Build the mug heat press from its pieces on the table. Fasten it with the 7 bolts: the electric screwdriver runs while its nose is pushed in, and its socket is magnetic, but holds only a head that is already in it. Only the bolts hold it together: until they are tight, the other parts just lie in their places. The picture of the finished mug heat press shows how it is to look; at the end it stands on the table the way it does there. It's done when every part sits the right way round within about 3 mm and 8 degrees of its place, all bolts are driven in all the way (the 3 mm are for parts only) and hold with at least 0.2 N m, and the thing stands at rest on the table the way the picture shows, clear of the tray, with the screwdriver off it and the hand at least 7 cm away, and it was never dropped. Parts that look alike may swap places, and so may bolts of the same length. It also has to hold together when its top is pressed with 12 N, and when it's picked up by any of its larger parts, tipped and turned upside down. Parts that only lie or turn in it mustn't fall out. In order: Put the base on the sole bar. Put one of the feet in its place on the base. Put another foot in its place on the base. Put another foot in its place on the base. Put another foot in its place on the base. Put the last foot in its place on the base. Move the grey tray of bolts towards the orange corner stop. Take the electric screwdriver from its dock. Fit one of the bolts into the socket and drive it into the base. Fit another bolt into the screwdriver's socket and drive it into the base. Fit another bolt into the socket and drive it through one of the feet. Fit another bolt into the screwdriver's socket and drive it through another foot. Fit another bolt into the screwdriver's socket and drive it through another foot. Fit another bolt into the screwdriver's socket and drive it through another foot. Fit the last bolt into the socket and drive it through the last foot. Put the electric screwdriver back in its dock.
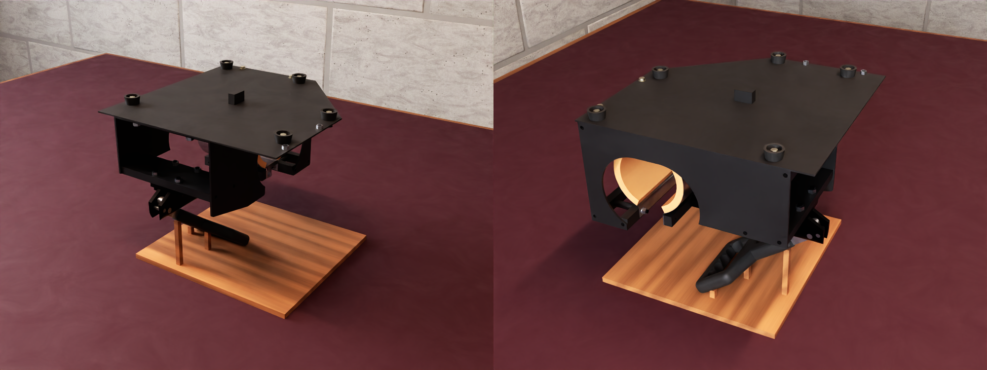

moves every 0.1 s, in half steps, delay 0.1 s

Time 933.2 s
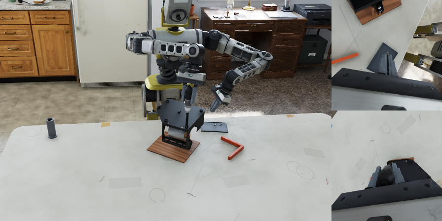C530 R532681583488595470408500539030e480639640 L570728653457590507472479594002e642676702

L466406448490522562500
L460428430487520565500
L455454417484518562500
L451476406484514557500
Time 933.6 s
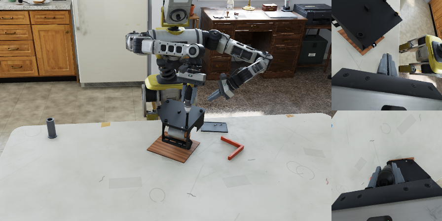C530 R532681583488595470408500539030e480639640 L562708642424564511497480598002e640678699

R501508498 L452488405486510551500
R501510498 L459494418488508542500
L469494435489506535500
L478496455491502524500
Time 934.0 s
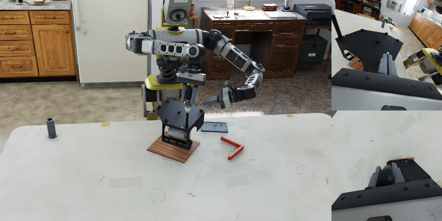C530 R532681583487595471408500539030e480639640 L553703623406532513512493599002e627688685

L483498470494500516500
L492500485498500509500
hold
hold
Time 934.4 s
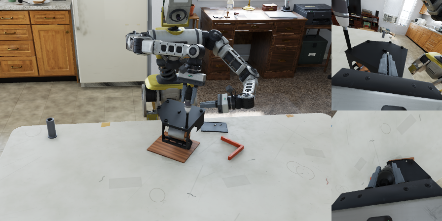C530 R532681583487595470408500539030e480639640 L550702616403520513514500599002e620691679

R500510497
hold
R498510499
hold
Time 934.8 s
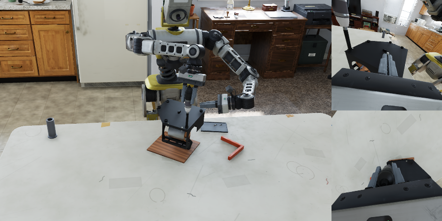C530 R532682583487595471408500539030e480639640 L550703616403520513514500599002e620692679

R500510497
hold
hold
hold
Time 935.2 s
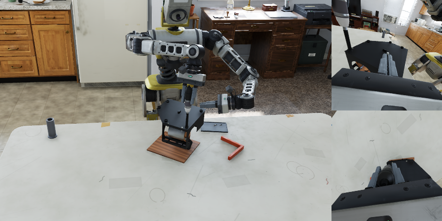C530 R532682583488595471408500539030e480639640 L550703616403520513514500599002e620692679

hold
hold
R501510498
hold
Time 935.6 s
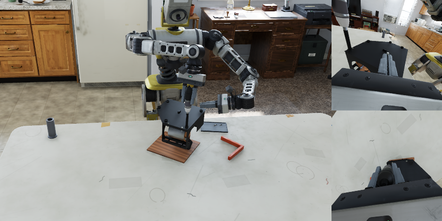C530 R532682583488595471408500539030e480639640 L550703616403520513514500599002e620692679

R500510500
R498510499
hold
R500510497
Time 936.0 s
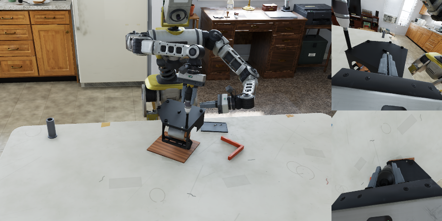C530 R532682583488595470408500538030e480639640 L550703616403520513514500599002e620692679

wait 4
R501510498
hold
hold
hold
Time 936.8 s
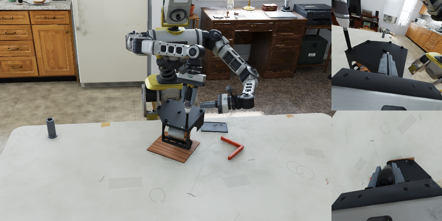C530 R532682583487595470408500539030e480639640 L550703616403520513514500599002e620692679

hold
hold
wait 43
R500498497
R500486497
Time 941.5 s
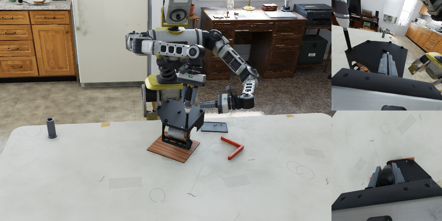C530 R532682583487595470408500539030e480639640 L550703616403520513514500599002e620692679

R500468500
R499448504499498502500
R502444523497494500500
R502460541500492500500
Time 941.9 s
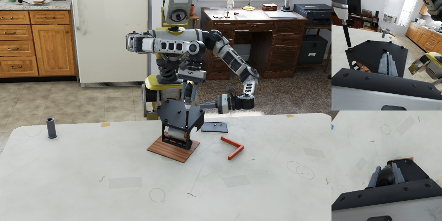C530 R532676583487595470408500538030e481636641 L550703616403520513514500599002e620692679

R501468558500488500500
R501466574500484500500e454468505
R503466583500480500500 L496500502
R503468589503480500500 L489500504
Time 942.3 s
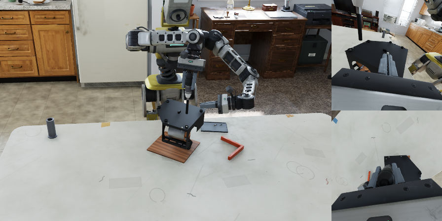C530 R532669592490594469405500532030e473630642 L550703616403520513514500599002e620691679

R503472581503482500500 L475500508
R500476568500486500500 L460500511
R500482552500490500500 L447502510
R502488535500492500500 L440504509
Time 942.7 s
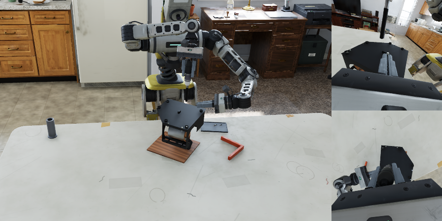C530 R532662611494594467401500517030e466626643 L545703617403520513514500599002e619692679

R503494518 L447502507
R500498506 L461500506
L479498503
hold
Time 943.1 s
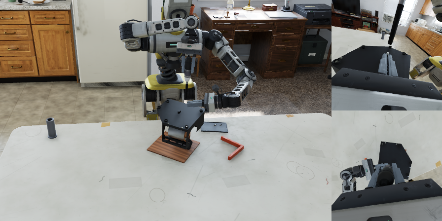C530 R532661616496594467401500514030e465625644 L534703619403520513514500599002e616694678

L500500500
hold
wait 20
L498494499500500500508
L498484496
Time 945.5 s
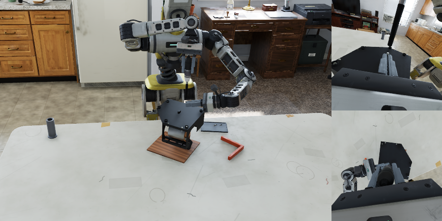C530 R532661616496594467401500514030e465625644 L533703619403520513514500599002e616695678

L500476494
L501476496
L500480500
L502482501
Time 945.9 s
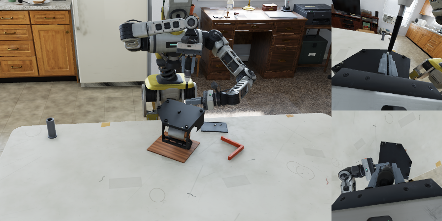C530 R532661616496594467401500514030e465625644 L533699618403520513514500599002e616693677

L500482503
L499480504
L497480503499500507500e503494500
L499484502500500518500
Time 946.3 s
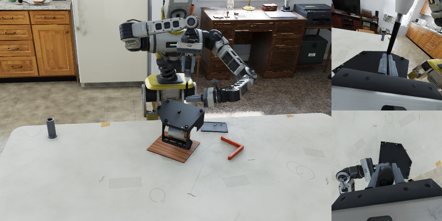C530 R532660616496594467401500514030e465624644 L533696619403521513513499599003e617691677

L497488500502500528500
L497490500504500529500
L497492500502500523500
L500492500500500513500
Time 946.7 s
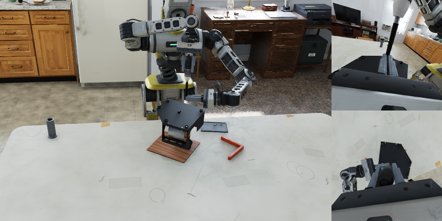C530 R532660616496594467401500513030e465624644 L532694619401506514514500599003e615695678

R500508500502500501500 L500496500
L500504500
L500506500
hold
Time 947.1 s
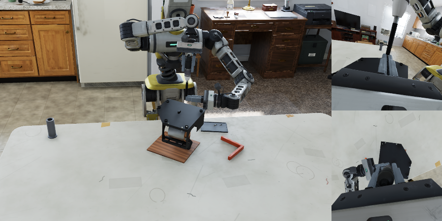C530 R533660616496594468401500513030e465624644 L532695619401501514514501599003e614697678

hold
L500500500
hold
hold
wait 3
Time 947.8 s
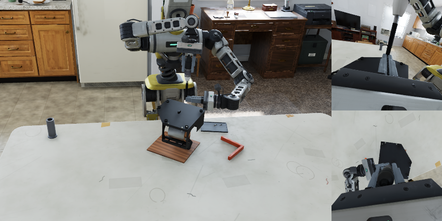C530 R533660616496594467401500513030e465624644 L532695619401501514514501599002e613697678

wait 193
L500498500502500501515
hold
hold
hold
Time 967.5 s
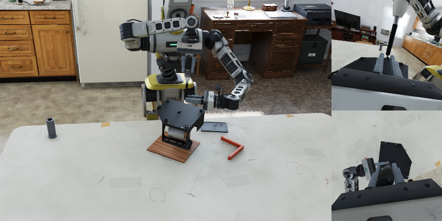C530 R533661616495595468401500513030e465624644 L532695619401500514514501599017e613697678

hold
hold
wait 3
L506500500
L514500499
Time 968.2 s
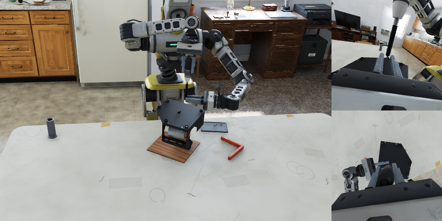C530 R533661616495595468401500513030e465625644 L532695619401500514514500599017e613697678

R498500499 L532500496501496496500
R495502496500502500500 L548500493502492488500
R486506488500504500500 L545498493503478474500
R476508482500508500500 L528496498508458457500
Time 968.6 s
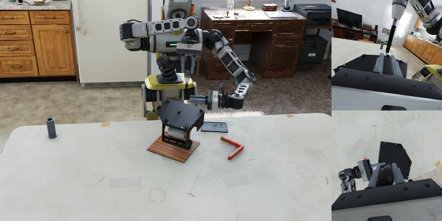C530 R532661616495595468401500514030e465625644 L539695618401504511511499599017e617696680

R470510477500510500500 L517492501509446452500
R465512473500510500500 L514490502506446465500
R464516472500510500500 L513492500502450476500
R462516471500512500500 L513492500501452480500e543426526
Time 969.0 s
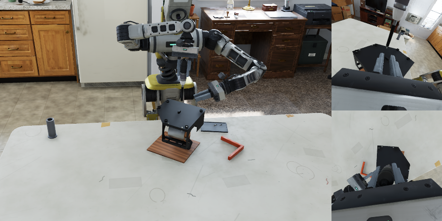C530 R526664611493595468402500520030e461627643 L543694618408533478475496597017e633684690

R459516468500512500500 L518494513516454487500
R456518463500514500500 L532506537543454499500
R455522460500516500500 L540522555564452507500
R458522462500516500500 L542534565578450510500
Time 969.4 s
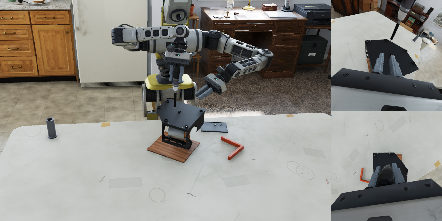C530 R517668603490595469404500529030e455630642 L548694621424546455443487581017e641670697

R465522468500512500500 L541542566583448513500
R472520477500508500500 L539552562581444513500
R482520487 L537562555578438510500
R491510495500502500500 L536568551574434508500
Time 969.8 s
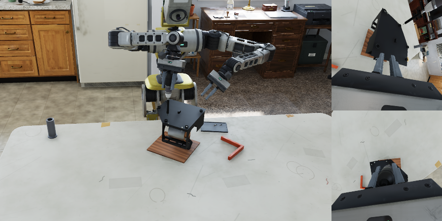C530 R510673596488595470407500538030e451633642 L557702635436565460423446534017e645666706

R498502499 L534570550571432505500
L534570547568428503500e502500504
L532572543564424502495
L530574539559420498500
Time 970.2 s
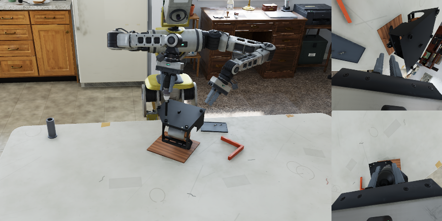C530 R509675596487595470408500539030e451634642 L564717646451582470427442464017e646666709

L529578540556418495500
L529578540552416491500
L529578540546414489500
L529576540540416487500e489524483
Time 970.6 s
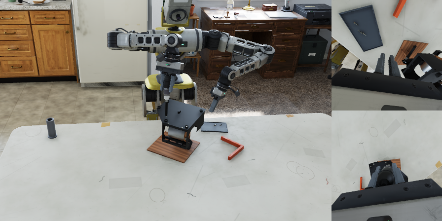C530 R509675596487595470408500539030e451634642 L570734654468593482465471411012e645670707

L524572536533422486500
L520564530524436487500
L512556526517452489500
L506546515511472493500
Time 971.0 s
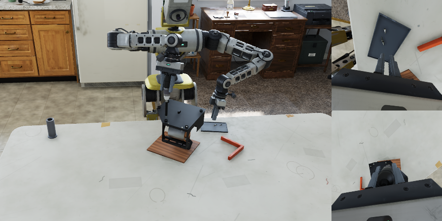C530 R509675596487595470408500539030e451634642 L576749662484599493518496402012e643676704

L502534507505486497500
L500516503
hold
hold
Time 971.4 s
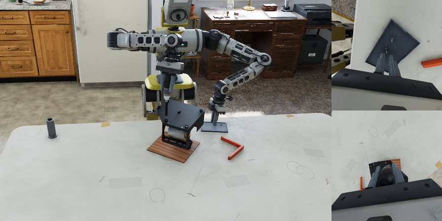C530 R509675596487595470408500539030e451634642 L576757664489599496532500405012e641680702

hold
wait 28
R500500500 L500502500
R498508499 L499510502500502500500
R498518499 L499518502500504500500
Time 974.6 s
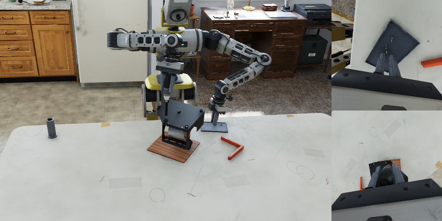C530 R509675596487595470408500539030e451634642 L576757664489599496532500405012e641680702

R500518497 L499520502500504500500
R501512498 L499518502
R502508501 L499512502
R500508503 L497506500
